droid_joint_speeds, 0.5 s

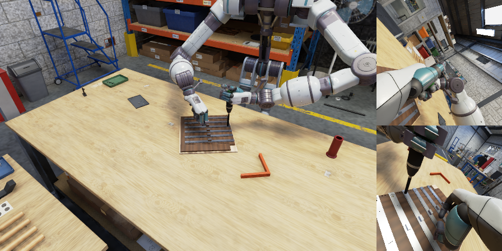R joints 40 38 -35 103 59 -66 -24, 636 -145 62, 0 0 -100, 53 85 0, 1, tips 24 43 133, 27 74 136, 8 54 93. L joints 76 46 -107 114 -94 -33 -121, 514 -90 221, -16 -99 7, -99 16 -3, 0, tips 85 -117 98, 31 -55 95, 7 -48 87. Torso joints 523. Base. Camera 1591 313 844, -70 -39 -60, -47 88 -3

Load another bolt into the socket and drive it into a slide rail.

[0.00, 0.00, 0.00, 0.01, 0.00, 0.00, 0.00, 0.99, 0.000, 0.000, 0.000, 0.000, 0.000, 0.000, 0.000, 0.000, 0.000, 0.01, 0.01, 0.01, 0.02, 0.01, 0.01, 0.00, 1.00, 0.000, 0.000, 0.000, 0.000, 0.000, 0.000, 0.000, 0.000, 0.000, 0.000, 0.000, 0.000, 0.000]
